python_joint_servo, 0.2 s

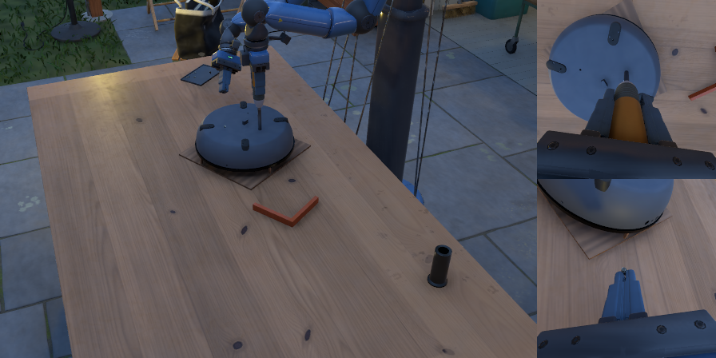R joints 22 -1 69 54 -63 44, 470 -199 843, 47 59 -65, 87 -17 47, 2. L joints -12 16 90 0 -108 -5, 519 120 1005, -2 1 -100, 30 95 0, 34. Torso joints 845. Base. Camera 1331 1519 1855, -42 -69 -59, -85 52 -1
right.servo_j([0.383, -0.022, 1.198, 0.949, -1.107, 0.770])
right.gripper.move(0.002)
left.servo_j([-0.212, 0.288, 1.578, -0.001, -1.878, -0.093])
left.gripper.move(0.034)
torso.move(0.845)
base.move(0.000, 0.000, 0.000)

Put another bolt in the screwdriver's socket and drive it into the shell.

right.servo_j([0.323, -0.027, 1.175, 1.043, -1.079, 1.030])
right.gripper.move(0.000)
left.servo_j([-0.212, 0.283, 1.574, -0.002, -1.863, -0.094])
left.gripper.move(0.022)
